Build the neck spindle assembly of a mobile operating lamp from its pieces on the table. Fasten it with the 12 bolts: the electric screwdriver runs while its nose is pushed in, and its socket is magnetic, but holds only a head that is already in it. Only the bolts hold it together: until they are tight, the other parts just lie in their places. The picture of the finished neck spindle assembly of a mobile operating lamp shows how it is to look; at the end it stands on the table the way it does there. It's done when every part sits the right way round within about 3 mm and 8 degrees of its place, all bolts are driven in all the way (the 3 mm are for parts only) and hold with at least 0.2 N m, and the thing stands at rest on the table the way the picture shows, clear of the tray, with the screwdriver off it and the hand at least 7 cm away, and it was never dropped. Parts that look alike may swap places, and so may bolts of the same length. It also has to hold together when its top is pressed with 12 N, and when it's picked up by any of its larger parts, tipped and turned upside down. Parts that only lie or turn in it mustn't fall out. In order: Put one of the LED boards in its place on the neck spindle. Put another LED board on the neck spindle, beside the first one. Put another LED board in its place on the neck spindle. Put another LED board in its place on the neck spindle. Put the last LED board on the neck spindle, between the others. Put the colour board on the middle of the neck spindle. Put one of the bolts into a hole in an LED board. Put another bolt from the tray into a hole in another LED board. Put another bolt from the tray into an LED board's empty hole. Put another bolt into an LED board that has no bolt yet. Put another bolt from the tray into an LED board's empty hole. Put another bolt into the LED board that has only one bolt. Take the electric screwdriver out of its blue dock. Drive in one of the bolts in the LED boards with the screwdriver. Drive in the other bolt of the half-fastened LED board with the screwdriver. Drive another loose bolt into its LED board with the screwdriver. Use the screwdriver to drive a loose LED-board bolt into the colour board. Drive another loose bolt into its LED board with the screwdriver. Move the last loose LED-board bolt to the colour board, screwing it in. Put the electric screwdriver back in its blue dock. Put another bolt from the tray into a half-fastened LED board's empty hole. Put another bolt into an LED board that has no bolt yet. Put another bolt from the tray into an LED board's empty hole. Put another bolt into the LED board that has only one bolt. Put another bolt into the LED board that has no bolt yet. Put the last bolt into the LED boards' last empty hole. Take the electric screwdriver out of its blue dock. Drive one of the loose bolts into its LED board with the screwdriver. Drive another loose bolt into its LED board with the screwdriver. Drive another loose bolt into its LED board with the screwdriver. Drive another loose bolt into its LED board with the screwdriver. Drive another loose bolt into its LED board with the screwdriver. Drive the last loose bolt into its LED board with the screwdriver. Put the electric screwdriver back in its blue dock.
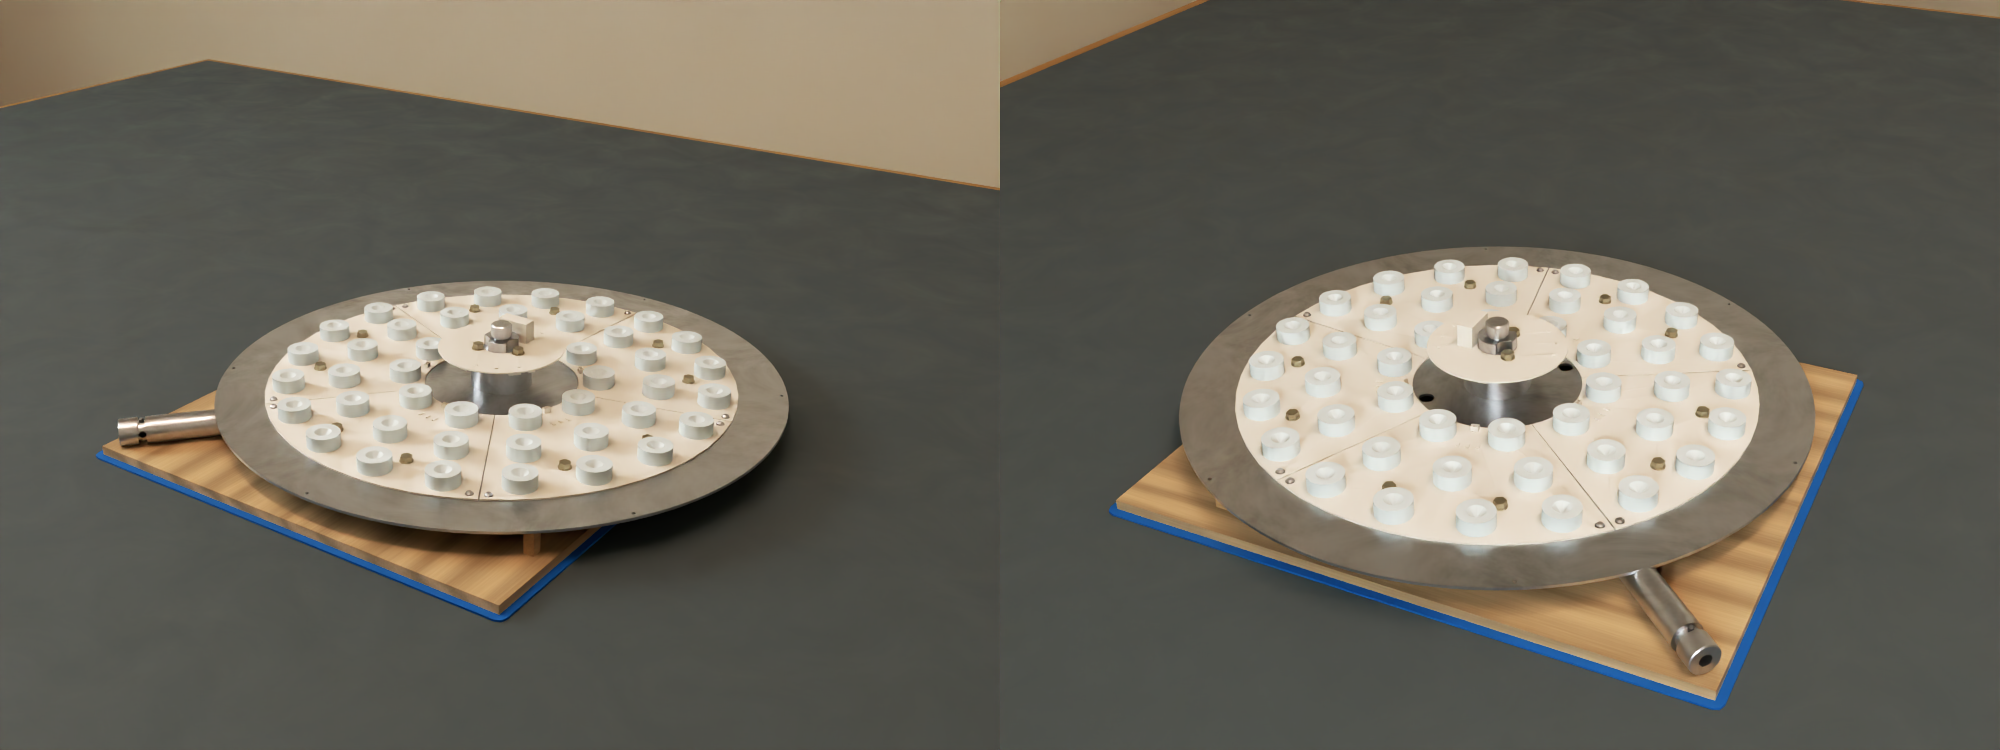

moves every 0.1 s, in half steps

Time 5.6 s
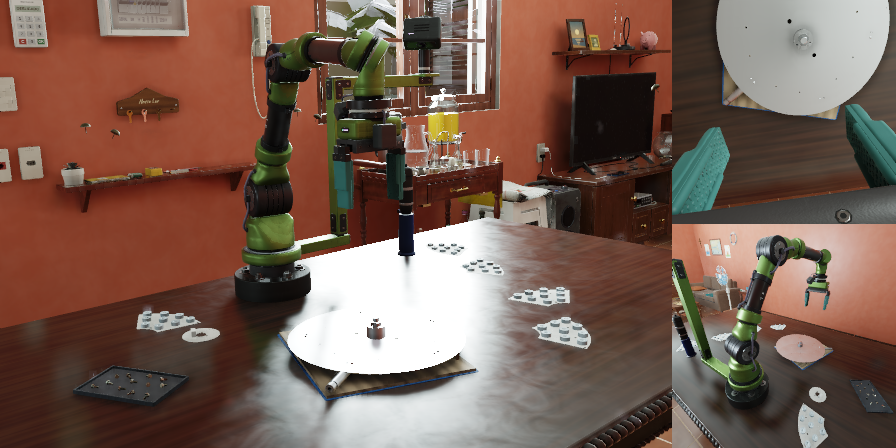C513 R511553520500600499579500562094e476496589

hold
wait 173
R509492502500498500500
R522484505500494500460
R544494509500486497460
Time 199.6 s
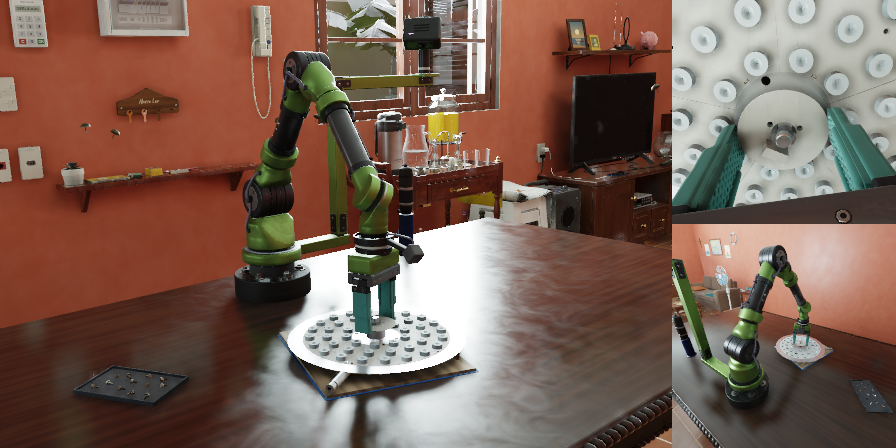C513 R513610534500600499444499417068e486500586

hold
hold
hold
hold
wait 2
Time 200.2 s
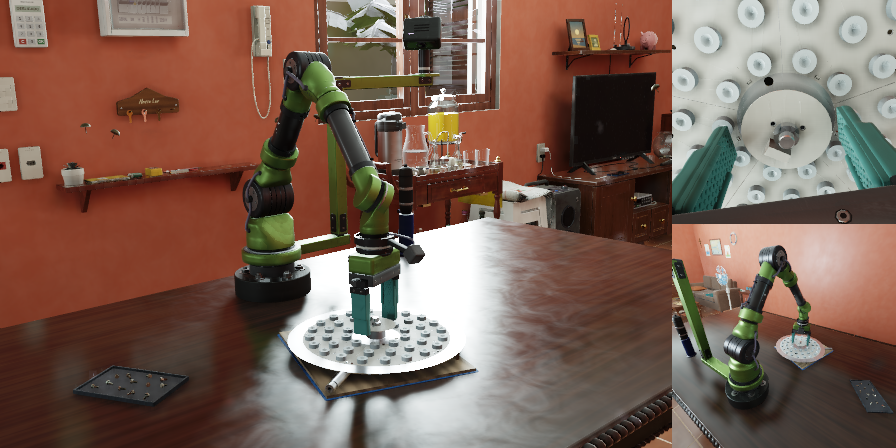C513 R513610535500600499444500417082e486500586

hold
R500498500
R500494500
R500488500
R500482500
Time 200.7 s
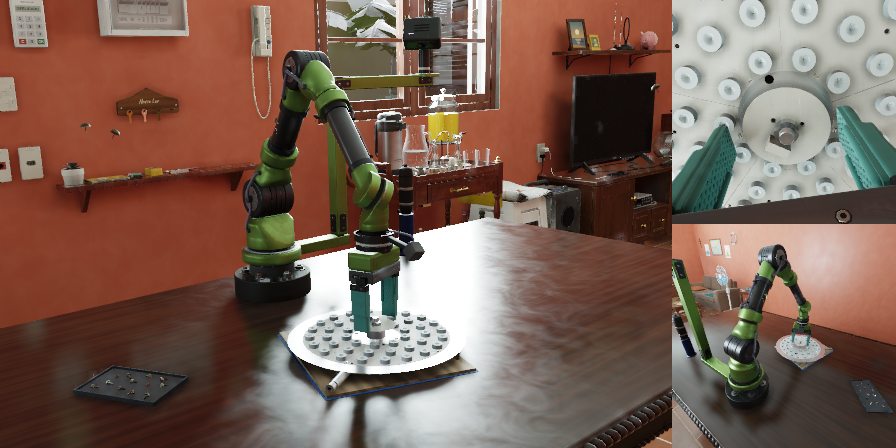C513 R513608535500600499444500417082e485500586

R500478500
R500476500
R500480500
hold
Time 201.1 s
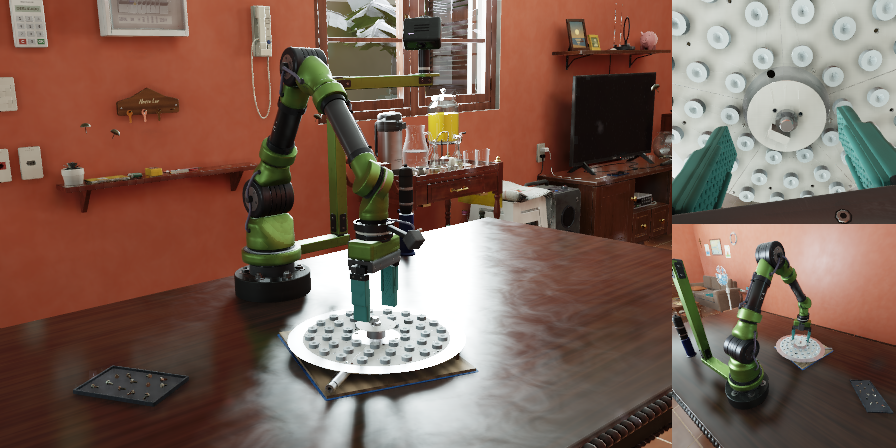C513 R513604535501600499444500417082e484498589

hold
R500500500
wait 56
R497492498
R491476495500498500500
R476466486500494500500
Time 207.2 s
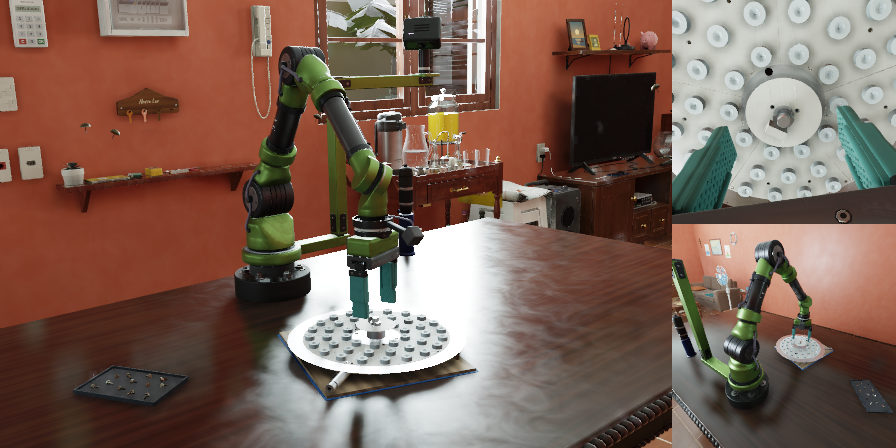C513 R513602534500600499444500417082e483498590

R455464477500488500500
R436464468500484500512
R424466461500480500500
R415472459500478500500
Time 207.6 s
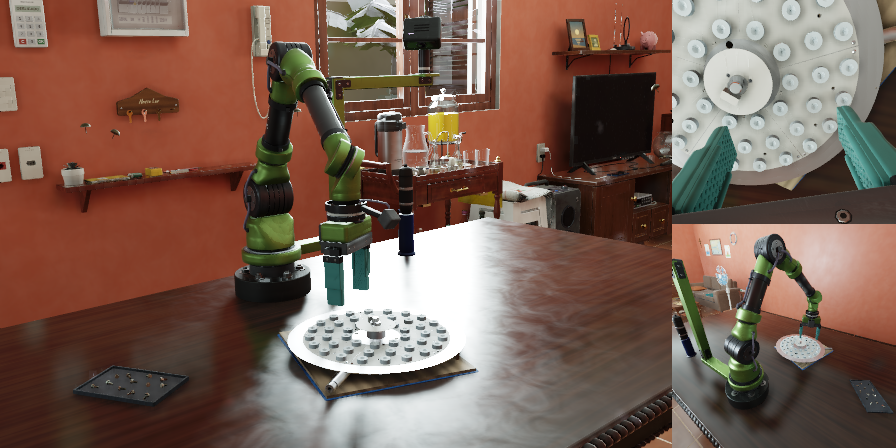C513 R500594528501600499454499411085e476495590

R408480461500478500500
R407484463500476500500
R411486461499476502500
R414490460499478502500
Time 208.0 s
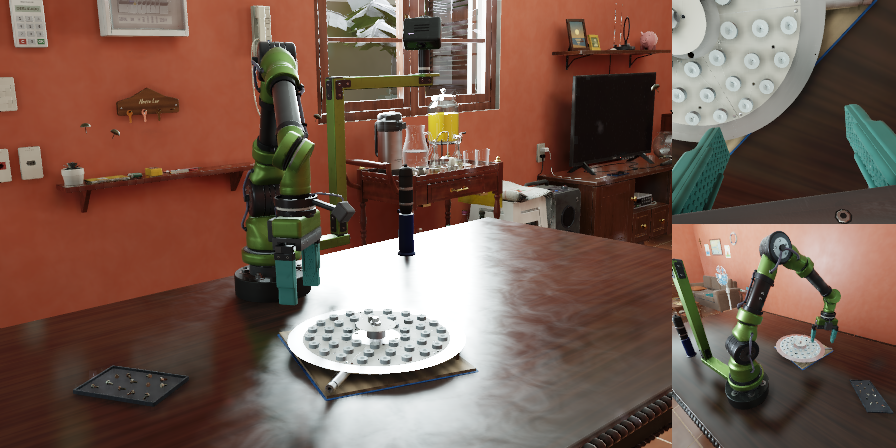C513 R480590519501600499471499404094e470495588

R410492460502478501500
R407494460502478501500e466512468
R407496463500476500500
R406500467500476500500
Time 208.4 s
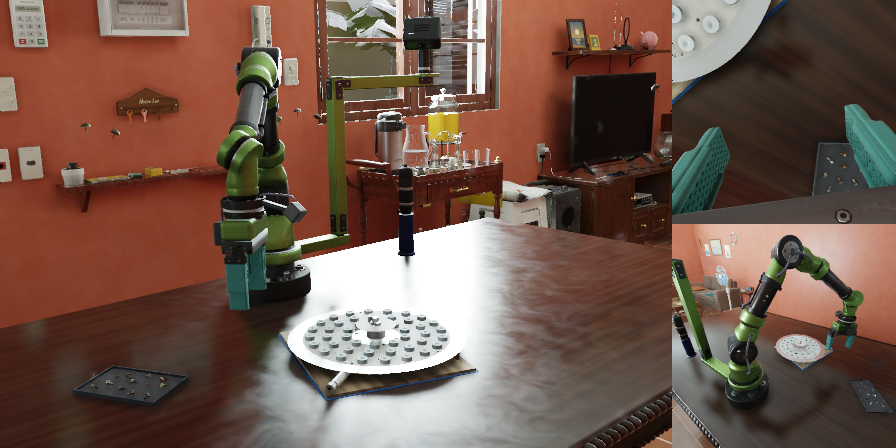C513 R459588511500600500487500401094e463498581

R407502470500478500500
R408506471499478502500
R410510472499478502500
R417516476500480500500
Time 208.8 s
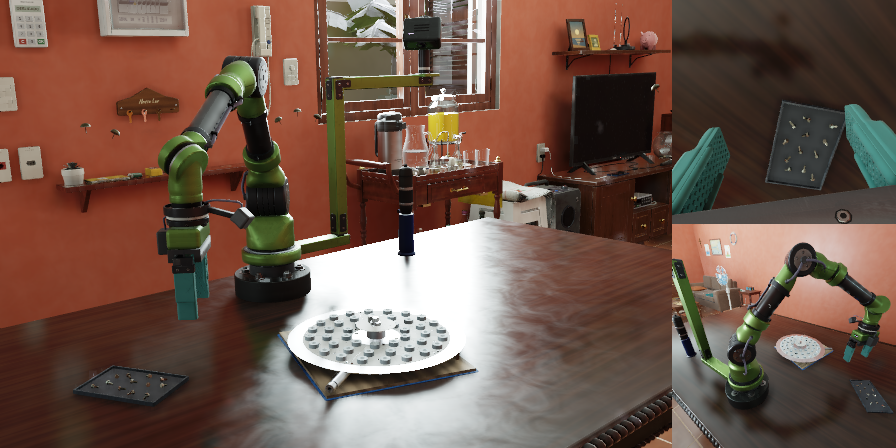C513 R441589505500600500502500400094e456503574

R432522482500484500500
R451528487499488502500
R471530492
R485524496500496500500
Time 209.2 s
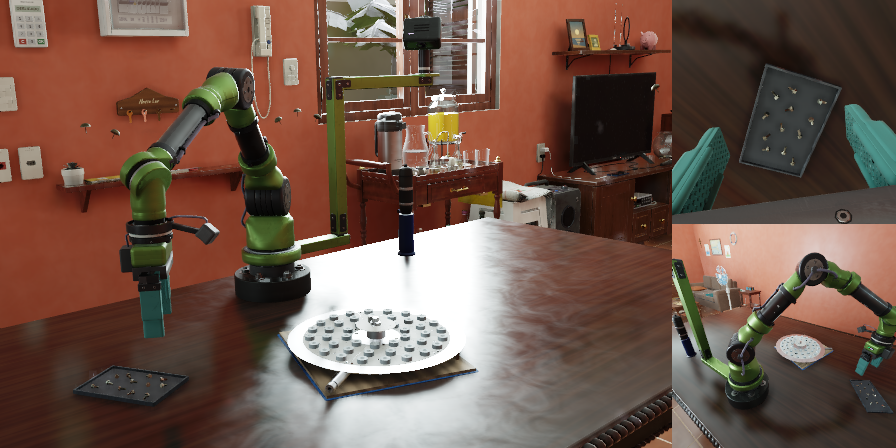C513 R428595501500600500514500401094e451507569

hold
R500502500
hold
hold
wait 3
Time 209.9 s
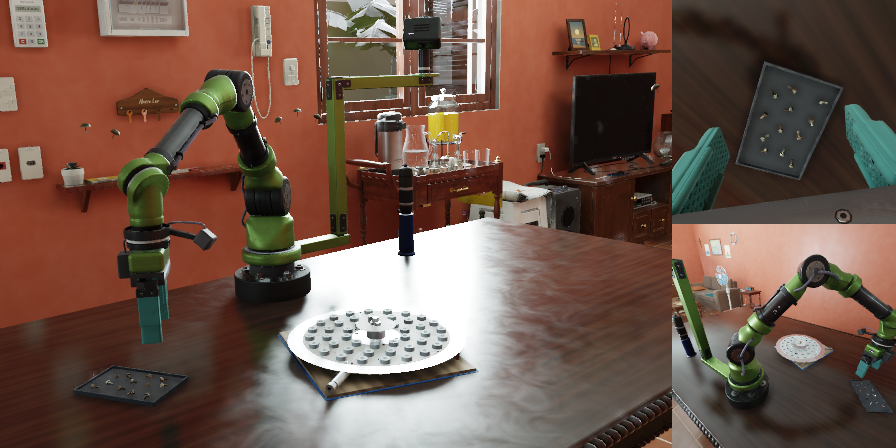C513 R427597501500600500515500401094e450508569

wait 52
R500502497498498499500
R500504497497492500500
R501508496499486502460
R501512493499476502460
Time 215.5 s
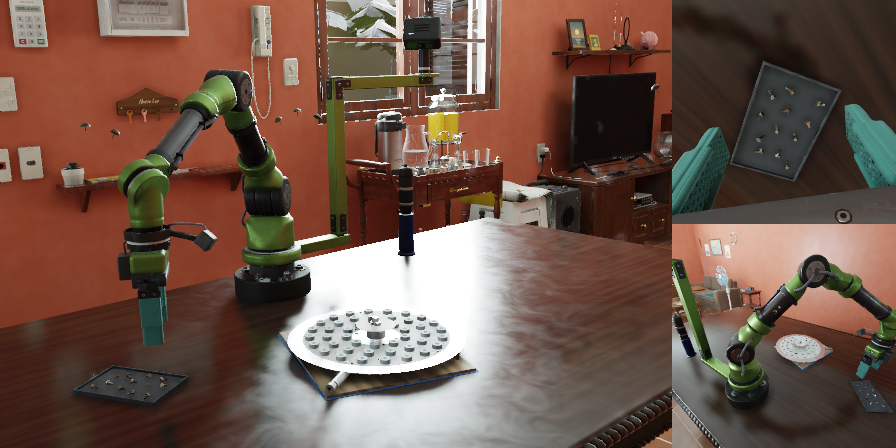C513 R427597500500600499520499402094e450508568

R499516492496470502460
R499518492496466502500
R497518490496462502500
R496518489495462503460
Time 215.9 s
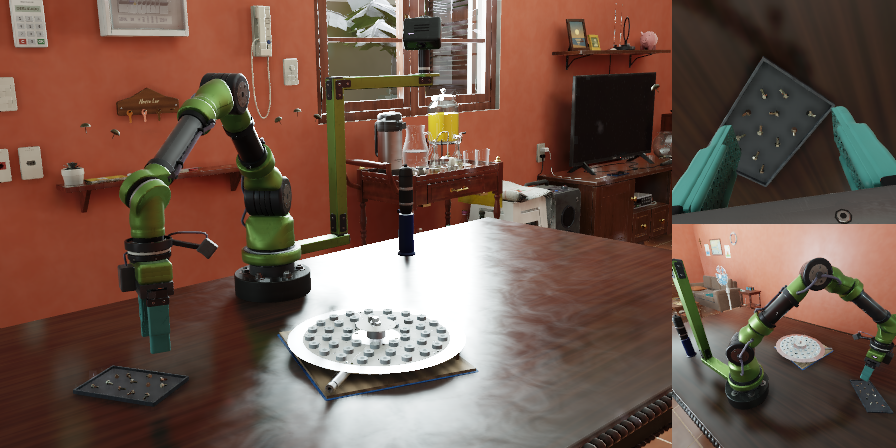C513 R427601498499600496545497411067e448509567

R497520490496462505460
R497522490498462503470
R497522490498464503500
R497522490496464505500
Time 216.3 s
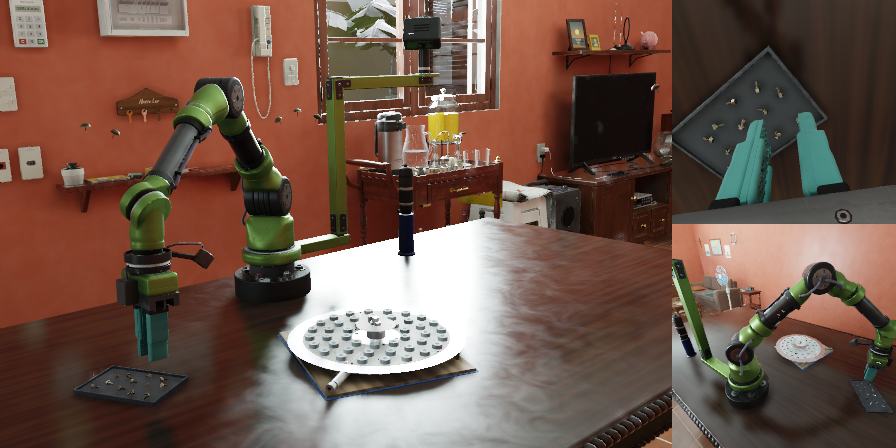C513 R426606496498600493568496427024e446511566

R500524490496462505500
R497524490496462505500
R499522492496464505500
R499520492496470505500
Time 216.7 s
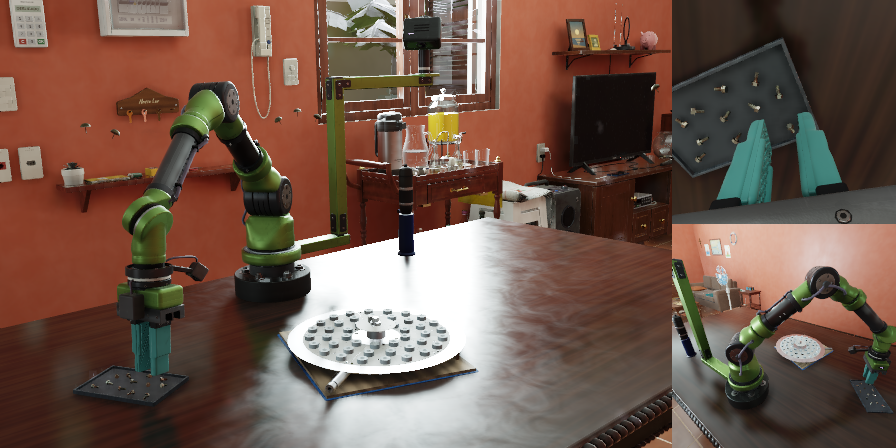C513 R426611494496599489586498449024e444513565

R499518492498476503500e503508492
R499514494499482504500
R500510497500488503500
R498504499500494500500
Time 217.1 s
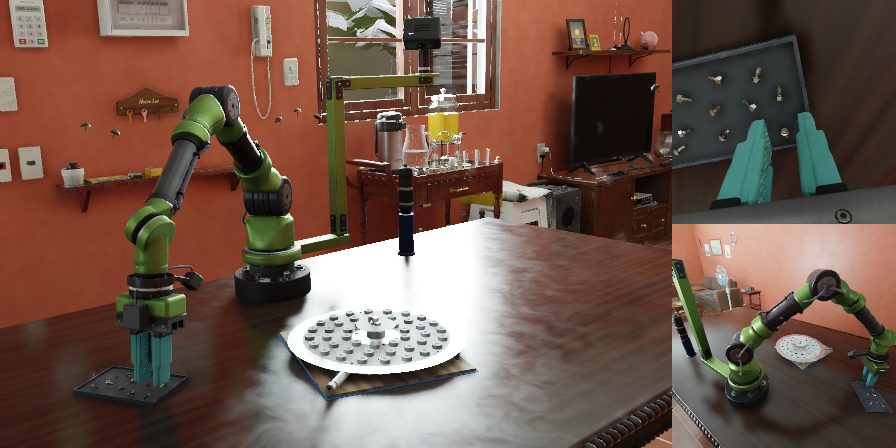C513 R426614493495599488593500463024e444515563

hold
hold
hold
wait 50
R500502500500500500487
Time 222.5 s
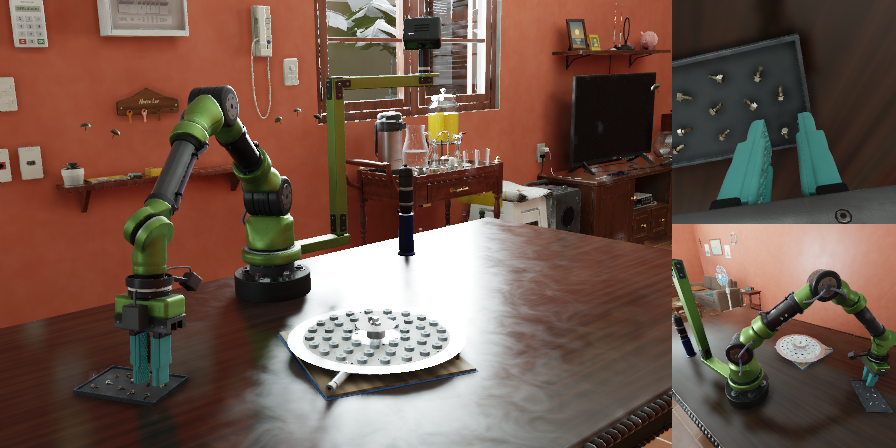C513 R425614493496599488593499463024e444515563

R500504500499498502500
R499506502499496502500
R500506500500496500500
R500508500500496500500
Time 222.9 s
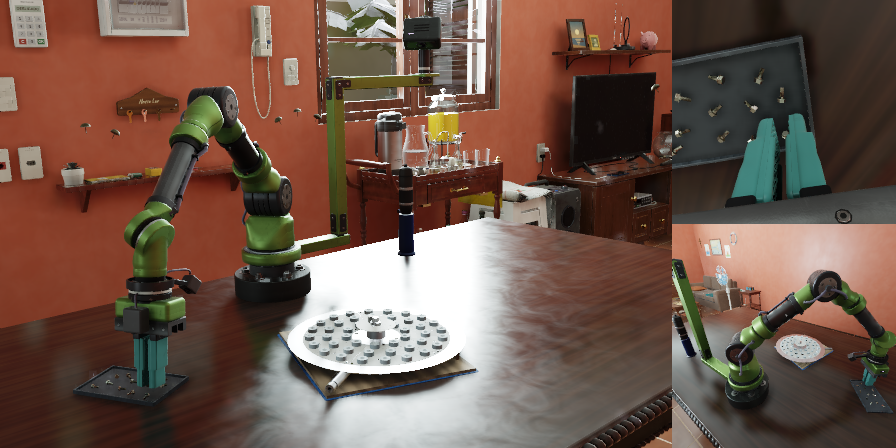C513 R425616493496599487594500466011e444515563

R500508500
R500510500
R501508498
R501506498
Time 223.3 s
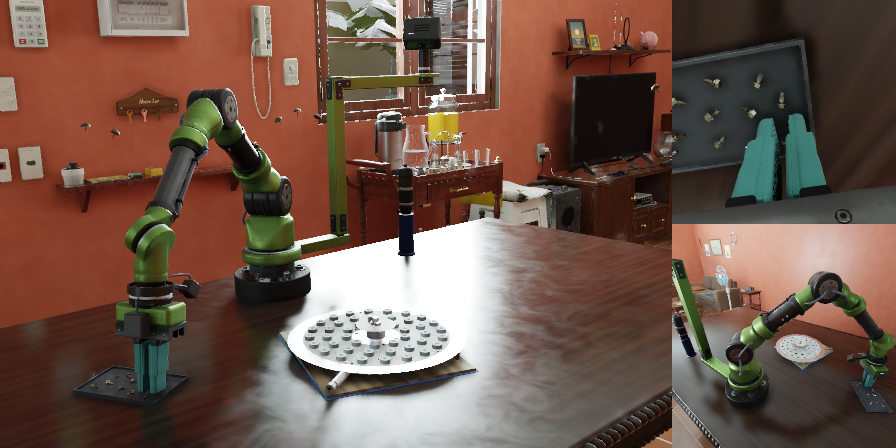C513 R425617493496599487594500466011e443516562

R500506500
R502506501
R500504500
R500504500
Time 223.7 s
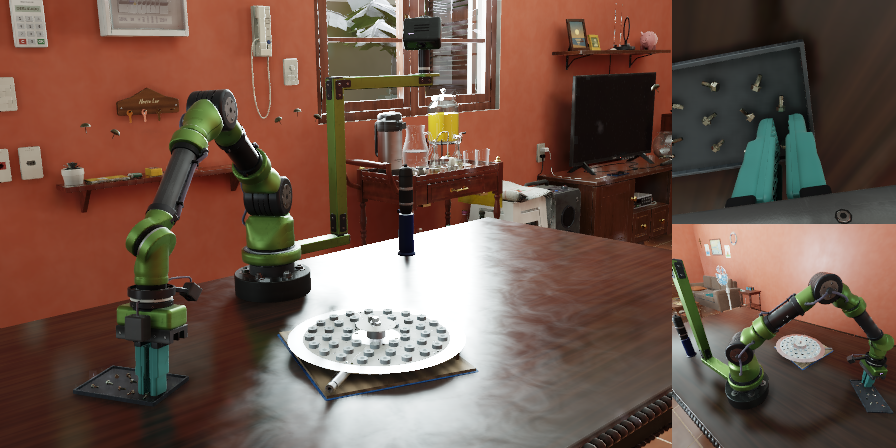C513 R426618493495599487594500466011e443516562

hold
R500502500500500500489
hold
hold
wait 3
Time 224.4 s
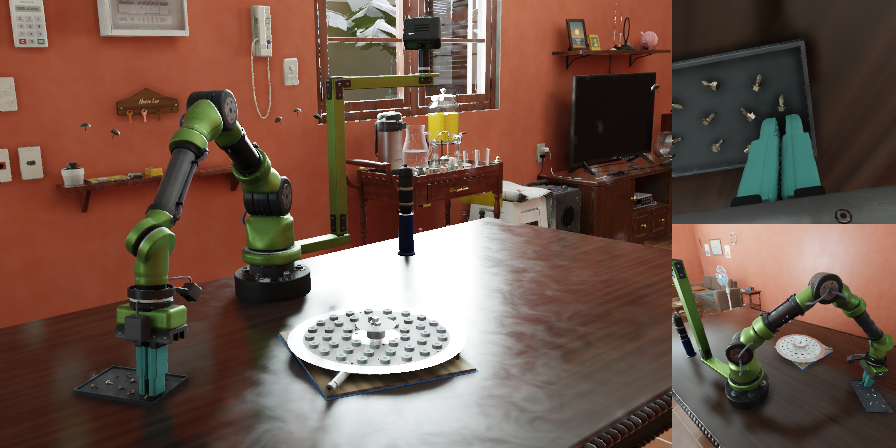C513 R426618493495599487594500466006e443517562

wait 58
R502496501
R503482502
R508466506506496502500
R524456519513492506500
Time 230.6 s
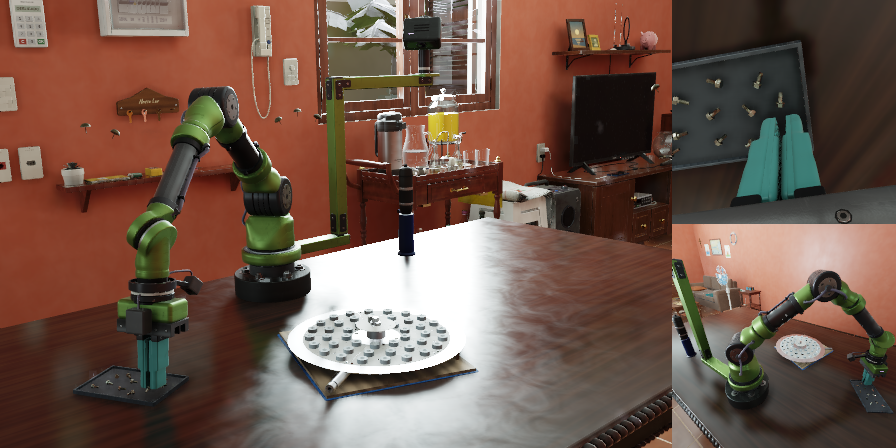C513 R426615493495599488594501467006e444515563

R541458529521488509500
R552466538527484511500
R556474542530482511500
R559480544533482510500
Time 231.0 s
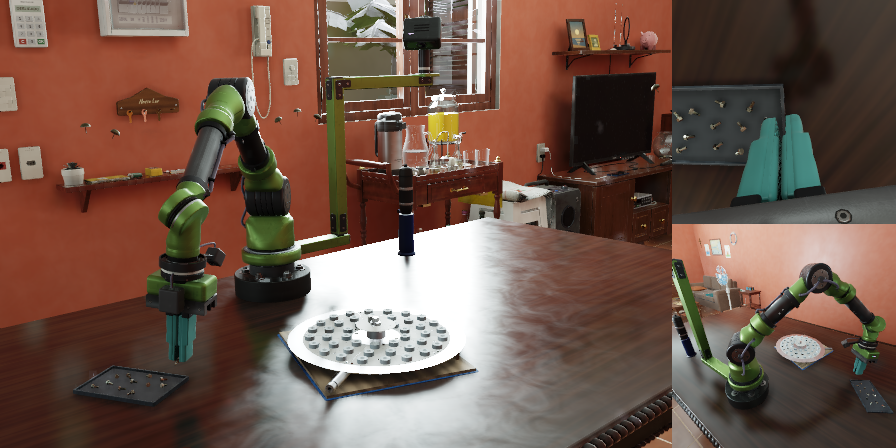C513 R437607501488599505597513479006e453511565

R559484544534484509500
R558486543532484508500
R557488545532482505500
R557490547532482505500
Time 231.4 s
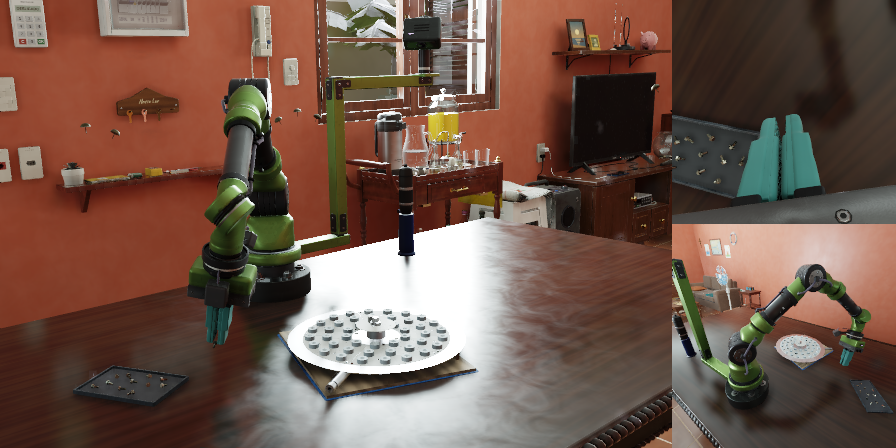C513 R450604511480594527598521497006e461512563

R557490547533484506500
R557492547535486504500
R554494548534486502500
R553496549533486500500
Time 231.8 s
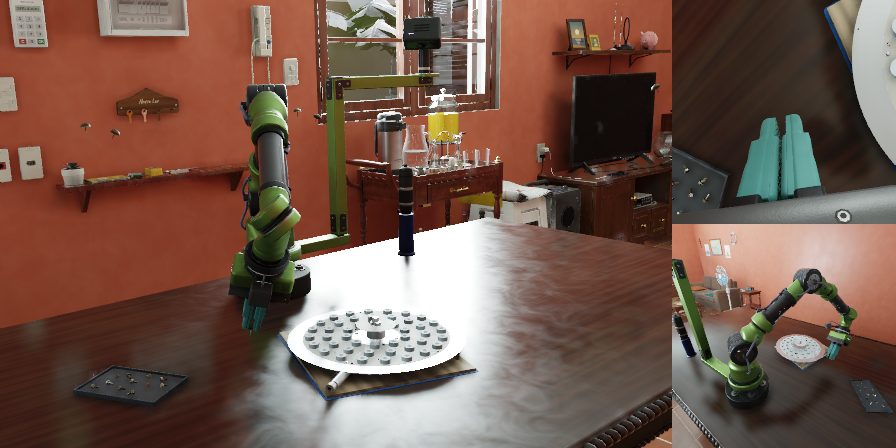C513 R461602520474585545597523512006e469515561

R554496550534486502500
R554496550534486502500
R551498548534488499500
R549500548535490497500
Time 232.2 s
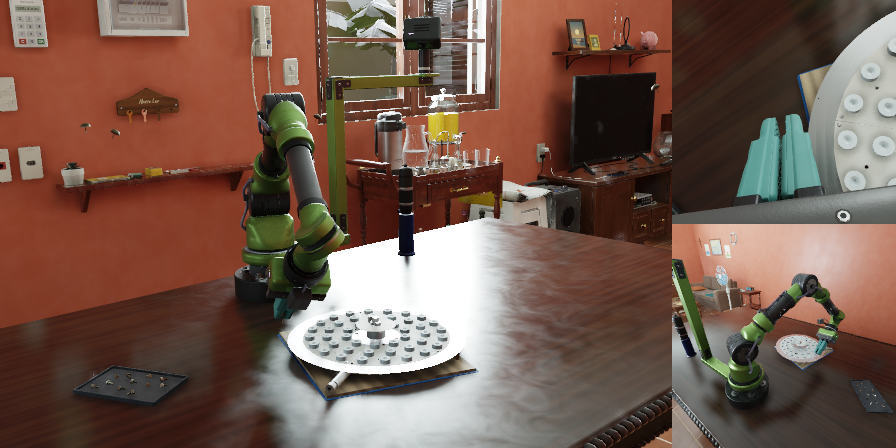C513 R474601532467570564594518529006e476519559

R550502547535490497500
R551504545535490497500
R547508544532492498500
R539514538530494498500
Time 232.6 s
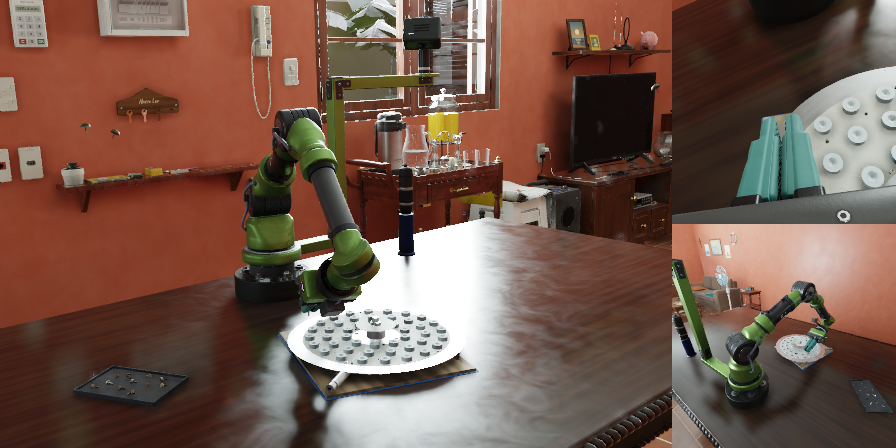C513 R483602541463554576592508539006e482526556

R529520531522494497500
R521524519515496497500
R513522510508500499500
R505512504
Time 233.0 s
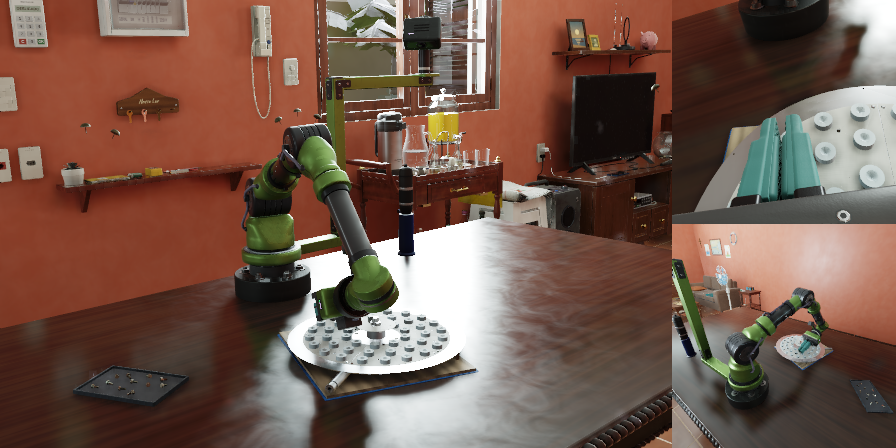C513 R489606547461542582590500543006e486533554

R500504500500500500500
hold
hold
R500500500
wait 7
R501500498
R502504497
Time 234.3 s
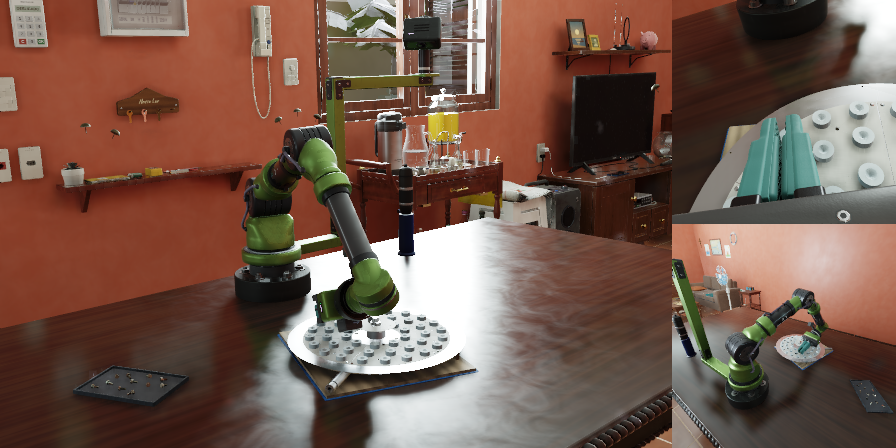C513 R490607547461542582591500543006e486534554

R504506495
R504508495
R502508497
R500506500
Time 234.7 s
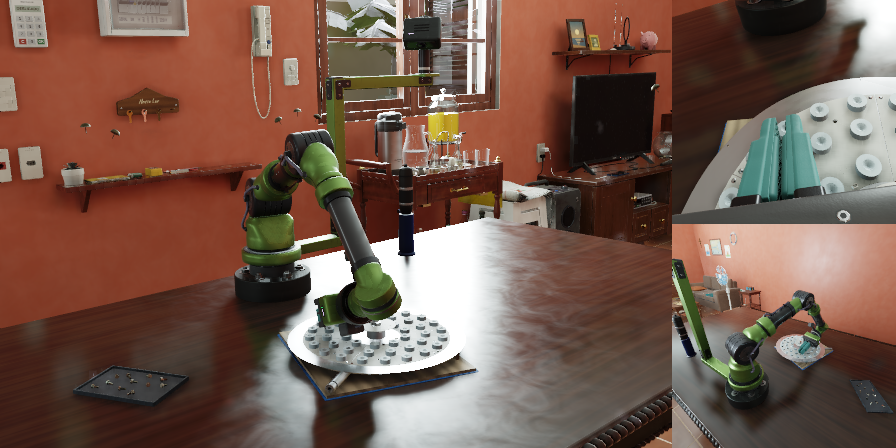C513 R490609546461542582590500543006e486536553

R500504500
R499504502
hold
R499502502
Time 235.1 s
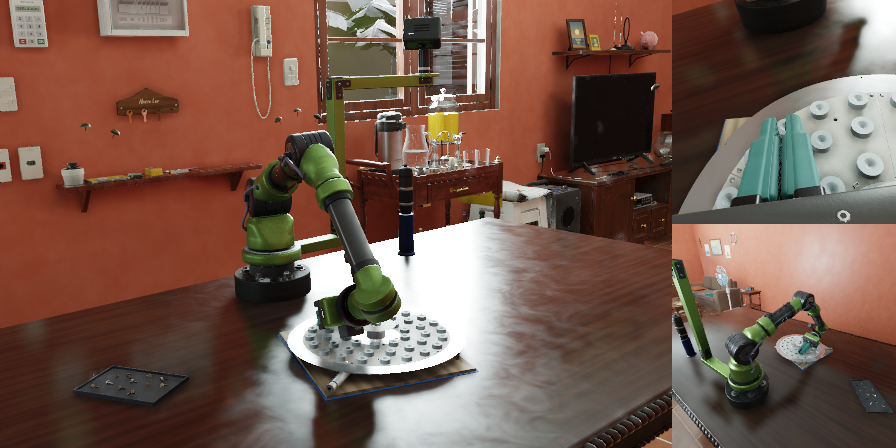C513 R490610546461542582590500543006e486536553

R500504500
hold
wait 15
R500502500
R499500502
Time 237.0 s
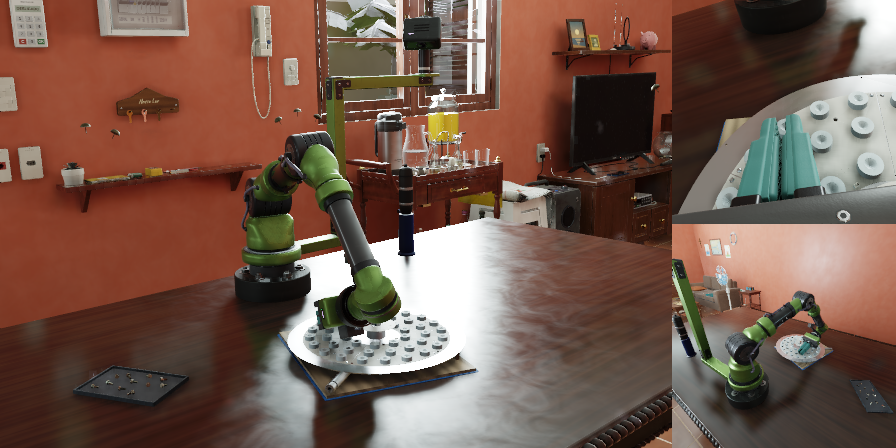C513 R490610546461541582591500542006e487536553

hold
R500502503
R499502504
hold
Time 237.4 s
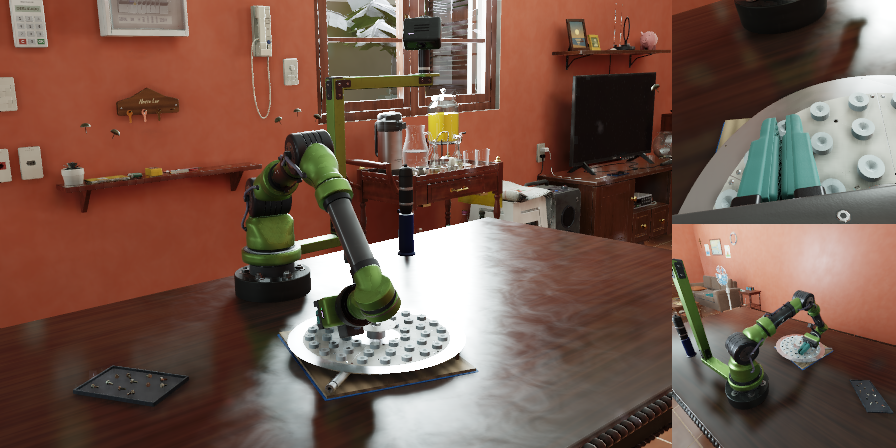C513 R490610547461542582590500543006e486535553

R499502502
R502502501
hold
R501500498
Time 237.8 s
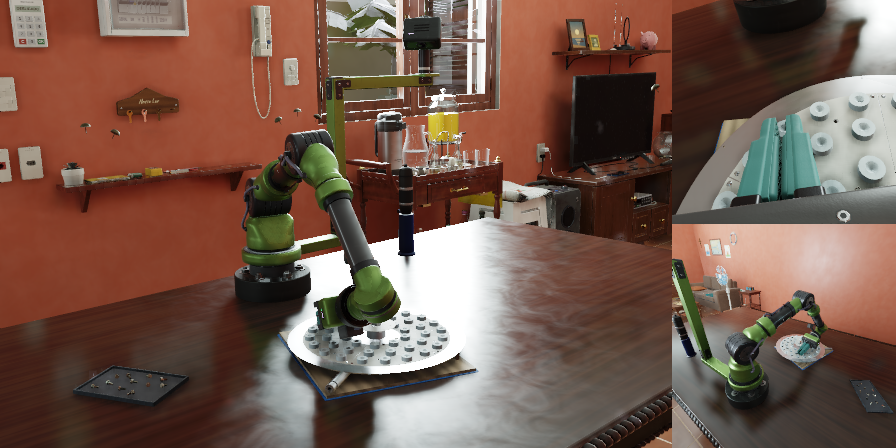C513 R490610547461542582590500543006e486535553

hold
R500502500
hold
R500502500
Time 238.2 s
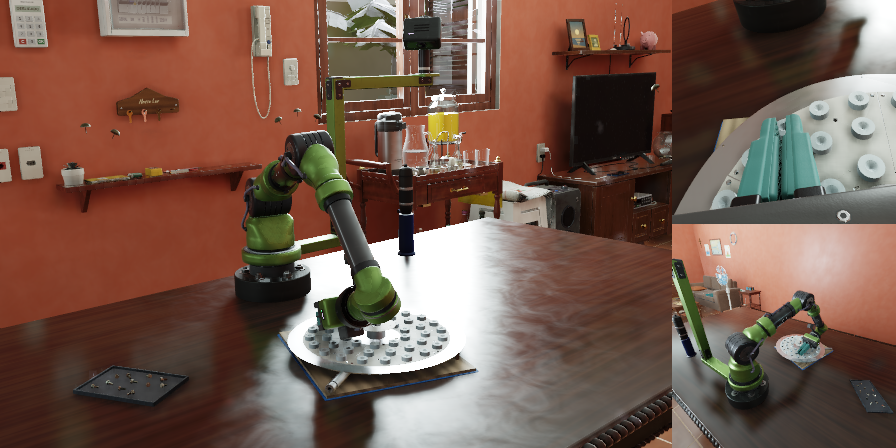C513 R490610547461542582591500543006e487536553

R500502500
R499500502
hold
R498500499
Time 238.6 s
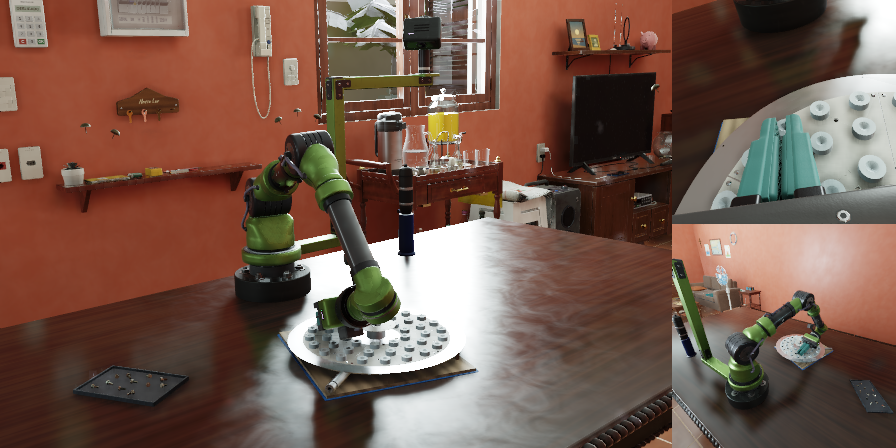C513 R490611547461542582590500543006e486536553

R500500497
R501502498
R502502501
R499500504
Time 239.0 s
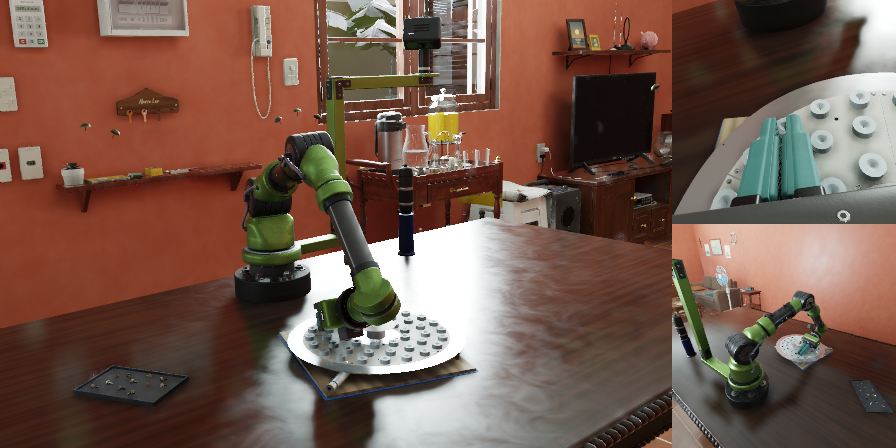C513 R490611547461542582590500543006e487536553

hold
R497500500
R498500496
R501502496
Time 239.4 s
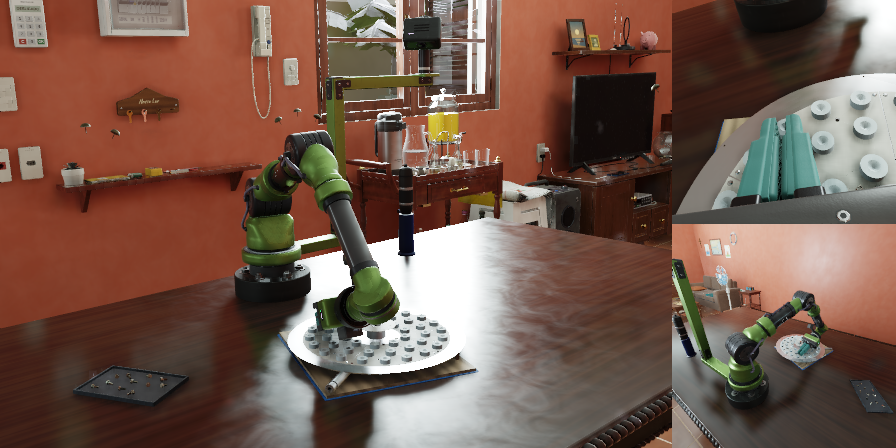C513 R490611547461542582590500543006e486536553

R503502500
hold
R502502501
hold
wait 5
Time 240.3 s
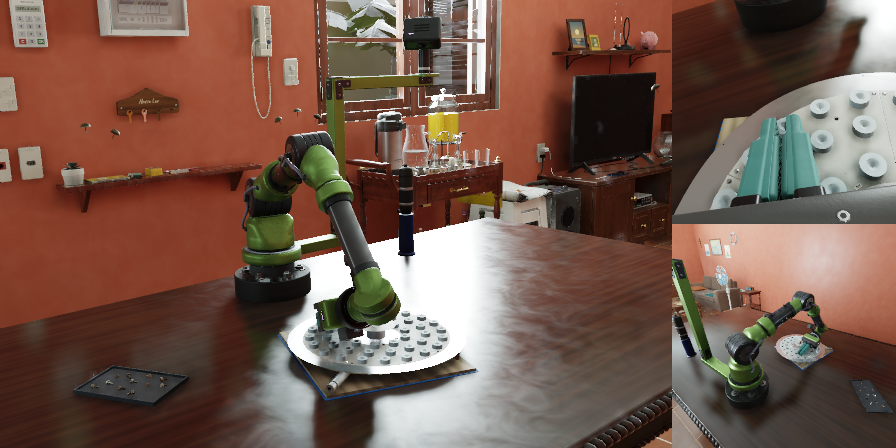C513 R490611547461542582590500543006e487536553

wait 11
R502502501500500500514
R502502501500500500506
hold
hold
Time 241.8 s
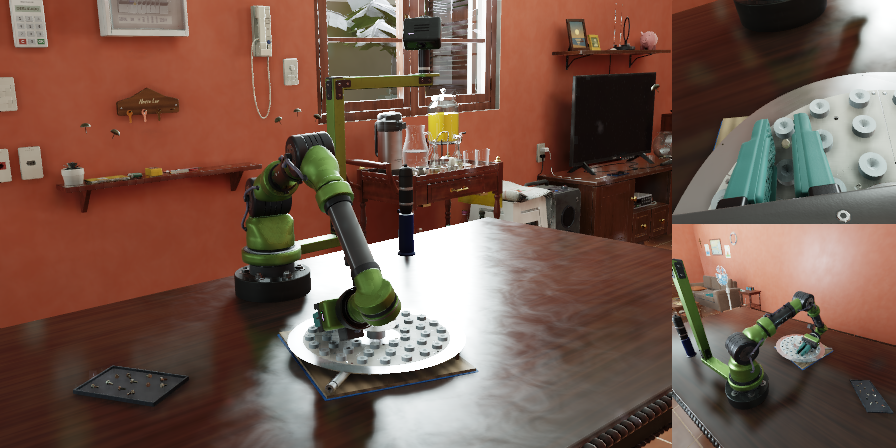C513 R490611547461541582590500543018e487536553

hold
hold
hold
R500498500
R500494500
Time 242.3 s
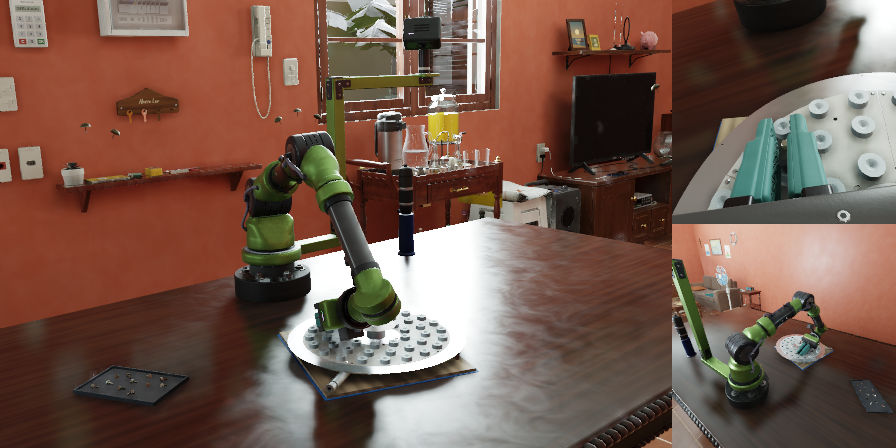C513 R490611547461542582590500543012e487536553

R501492498
R502492497500500500512
R502492497
R502490494
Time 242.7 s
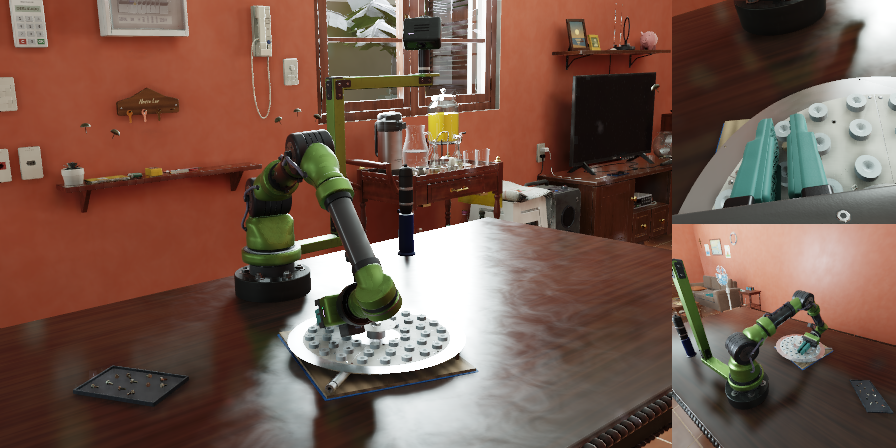C513 R490609547461542582590500543012e487535553

R502488494
R501490496
R501490498
R500490500
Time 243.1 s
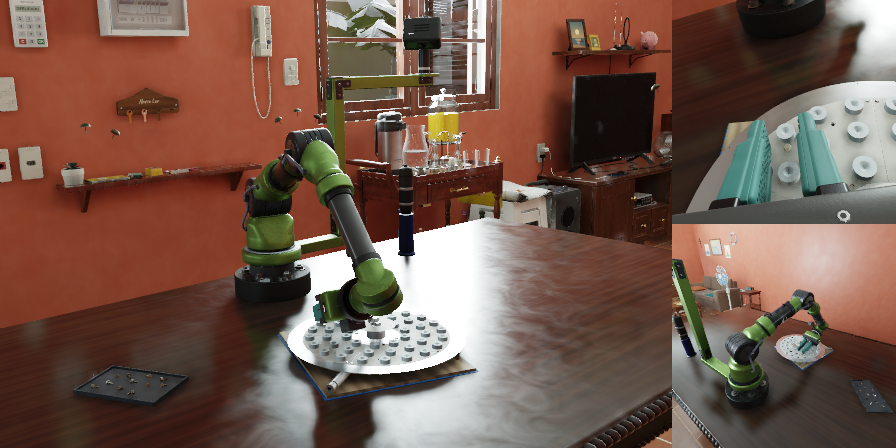C513 R491607546461542582590500543024e487535553

hold
hold
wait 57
R497494498499502502500
R494484495493504505500
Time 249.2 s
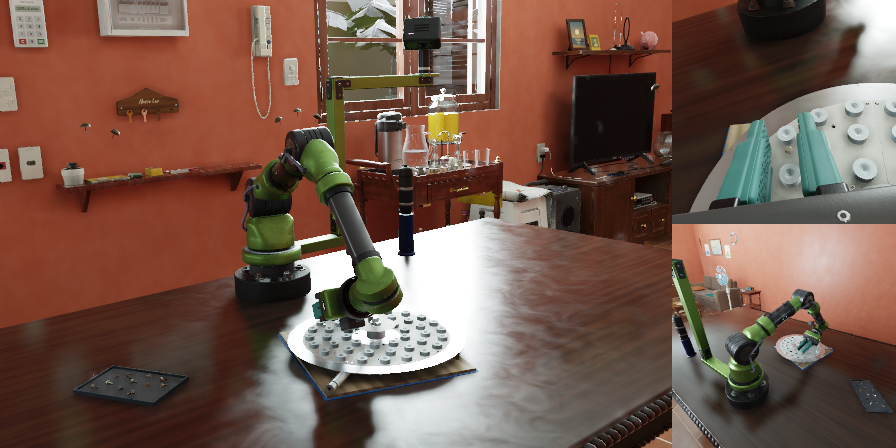C513 R490606546461542582591501542024e486534554

R490480490490506510500
R486482486485510516500
R481486482481514521500
R478488483477516523500
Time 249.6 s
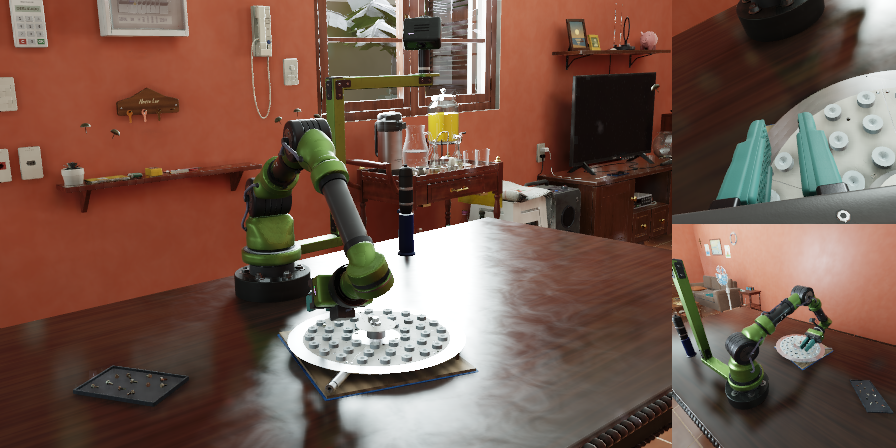C513 R487602543463546580593516534024e485530555

R476490481476518524500
R476494479476518524500e488486503
R476496479476518524500
R476496479477520523500
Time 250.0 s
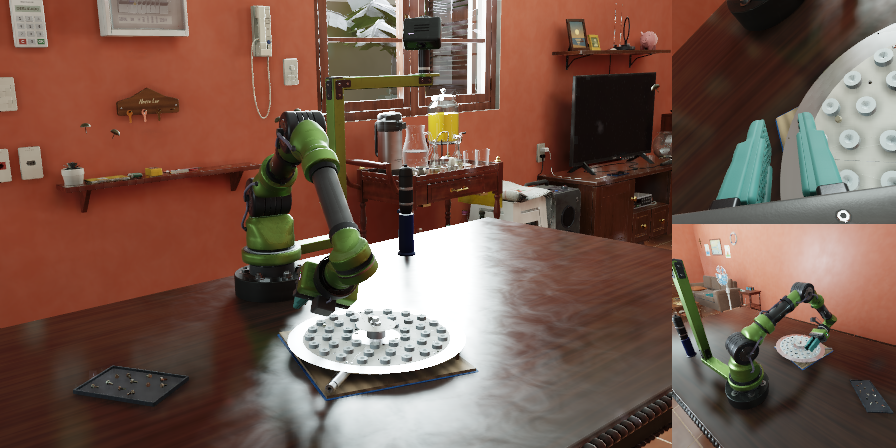C513 R482600538464554576591537516024e483526557

R476496479477522523500
R475496477477522523500
R475498480478520521500
R474498482478522521500
